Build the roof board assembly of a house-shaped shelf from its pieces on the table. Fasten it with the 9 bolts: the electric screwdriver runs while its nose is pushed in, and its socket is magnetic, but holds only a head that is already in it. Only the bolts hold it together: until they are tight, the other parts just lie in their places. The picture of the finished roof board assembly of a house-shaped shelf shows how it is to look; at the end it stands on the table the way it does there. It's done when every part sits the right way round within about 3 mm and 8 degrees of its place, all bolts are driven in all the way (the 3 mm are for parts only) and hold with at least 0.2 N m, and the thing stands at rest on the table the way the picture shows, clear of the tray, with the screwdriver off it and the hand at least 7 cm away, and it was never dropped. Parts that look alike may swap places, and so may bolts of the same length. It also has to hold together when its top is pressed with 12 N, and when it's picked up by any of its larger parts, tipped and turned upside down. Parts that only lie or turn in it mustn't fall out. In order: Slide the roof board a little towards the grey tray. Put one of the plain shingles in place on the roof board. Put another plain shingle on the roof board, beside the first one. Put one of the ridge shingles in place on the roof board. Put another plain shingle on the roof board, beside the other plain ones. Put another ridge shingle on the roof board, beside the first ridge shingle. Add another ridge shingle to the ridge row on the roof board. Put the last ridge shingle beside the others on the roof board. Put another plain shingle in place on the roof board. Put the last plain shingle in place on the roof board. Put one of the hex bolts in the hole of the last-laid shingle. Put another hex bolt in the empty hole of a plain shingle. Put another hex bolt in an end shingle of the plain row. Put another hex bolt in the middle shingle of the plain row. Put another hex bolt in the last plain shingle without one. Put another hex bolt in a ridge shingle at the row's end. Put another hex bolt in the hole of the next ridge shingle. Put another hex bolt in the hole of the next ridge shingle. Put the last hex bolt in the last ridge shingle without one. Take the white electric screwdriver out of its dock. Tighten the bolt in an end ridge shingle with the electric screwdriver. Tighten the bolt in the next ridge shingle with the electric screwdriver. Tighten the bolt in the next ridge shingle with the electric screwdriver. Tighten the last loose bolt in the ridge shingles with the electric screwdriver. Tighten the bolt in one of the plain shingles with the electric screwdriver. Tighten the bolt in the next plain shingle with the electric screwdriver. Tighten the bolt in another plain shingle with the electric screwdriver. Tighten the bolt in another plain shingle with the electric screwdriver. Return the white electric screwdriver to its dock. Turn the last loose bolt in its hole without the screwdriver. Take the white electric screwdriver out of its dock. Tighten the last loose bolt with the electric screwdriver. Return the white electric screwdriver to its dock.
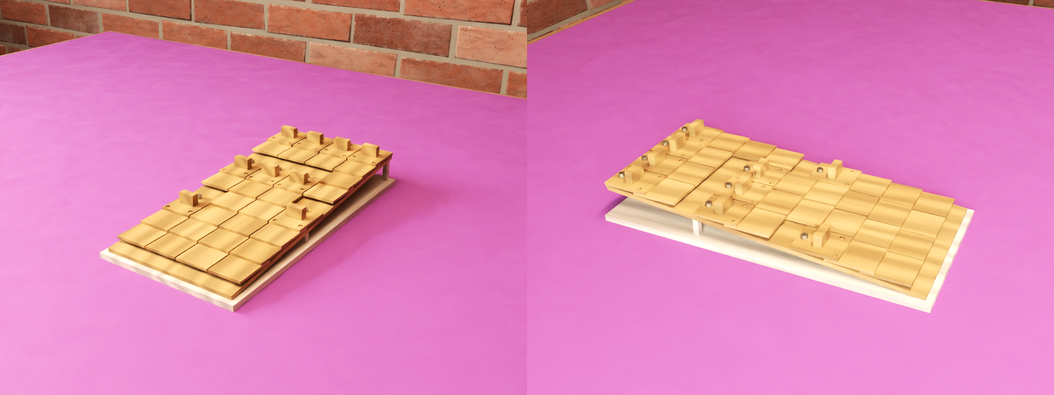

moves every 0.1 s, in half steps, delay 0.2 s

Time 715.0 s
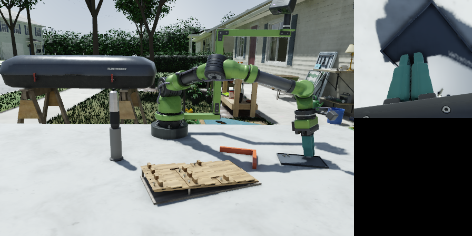C514 R618585471515598485431500428006e534512482

R489494494500552500500
R489500494500558500500
R489500494500562500500
R487500494500564500500
R485500496500564500500e511504506
